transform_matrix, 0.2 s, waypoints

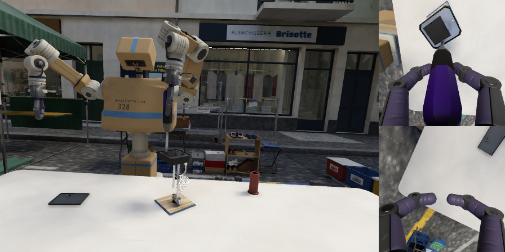R 351 -341 292, 0 0 -100, 87 50 0, 14, tips 0 -16 130, 0 15 131. L 460 234 360, 0 -10 -99, 99 16 -2, 27, tips 0 23 146, 0 -20 146. Base. Camera 1155 336 409, -99 -3 -14, -4 100 4
right matrix: -0.496 0.868 -0.001 0.351 0.868 0.496 0.001 -0.341 0.001 -0.001 -1.000 0.292; gripper: 0.014; thumb: 0.000 -0.016 0.130; index: 0.000 0.015 0.131
left matrix: -0.160 0.987 0.000 0.460 0.982 0.159 -0.105 0.234 -0.103 -0.017 -0.995 0.360; gripper: 0.027; thumb: 0.000 0.023 0.146; index: 0.000 -0.020 0.146
base: 0.000 0.000 0.000

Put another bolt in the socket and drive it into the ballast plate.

right matrix: -0.496 0.868 -0.001 0.351 0.868 0.496 0.001 -0.341 0.002 -0.001 -1.000 0.292; index: 0.000 0.014 0.131
left matrix: -0.160 0.987 -0.001 0.460 0.982 0.159 -0.104 0.233 -0.102 -0.017 -0.995 0.360; gripper: 0.012; thumb: 0.000 -0.003 0.135; index: 0.000 0.017 0.125
